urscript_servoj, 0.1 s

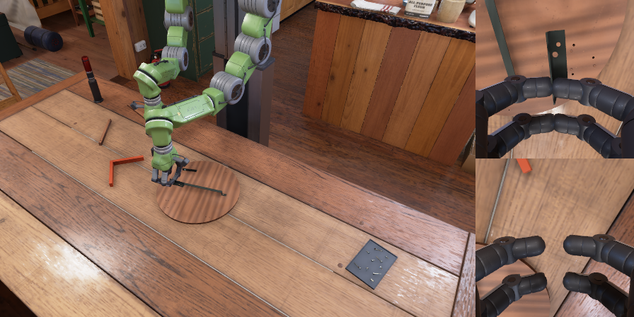R joints -26 -14 46 80 60 -149 -119, 415 -39 881, -2 -2 -100, -90 -43 3, 14, tips 18 -15 130, 18 15 130, -18 15 130, -18 -15 130. L joints -6 12 32 57 43 -124 -122, 566 142 847, 1 -2 -100, 99 14 1, 0, tips 18 4 129, 18 -8 130, -18 -6 131, -18 6 131. Torso joints 756. Base. Camera 1112 807 1710, -61 -42 -68, -56 83 0
servoj([-0.4464, -0.2413, 0.7952, 1.3903, 1.0543, -2.5971, -2.0785]) # right
rq_move(227) # right
set_thumb([0.018, -0.015, 0.130]) # right
set_index([0.018, 0.015, 0.130]) # right
set_middle([-0.018, 0.015, 0.130]) # right
set_ring([-0.018, -0.015, 0.130]) # right
servoj([-0.1083, 0.2030, 0.5522, 0.9974, 0.7580, -2.1557, -2.1364]) # left
rq_move(255) # left
set_thumb([0.018, 0.004, 0.129]) # left
set_index([0.018, -0.008, 0.130]) # left
set_middle([-0.018, -0.006, 0.131]) # left
set_ring([-0.018, 0.006, 0.131]) # left
set_torso([0.756])
set_base([0.000, 0.000, 0.0000])

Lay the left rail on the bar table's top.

servoj([-0.4402, -0.2430, 0.7984, 1.3890, 1.0567, -2.6029, -2.0801]) # right
servoj([-0.1166, 0.2157, 0.5448, 0.9886, 0.7522, -2.1434, -2.1373]) # left
rq_move(254) # left
set_thumb([0.018, -0.003, 0.124]) # left
set_index([0.017, 0.003, 0.124]) # left
set_middle([-0.018, 0.010, 0.120]) # left
set_ring([-0.018, -0.010, 0.120]) # left
set_base([0.000, 0.000, -0.0001])
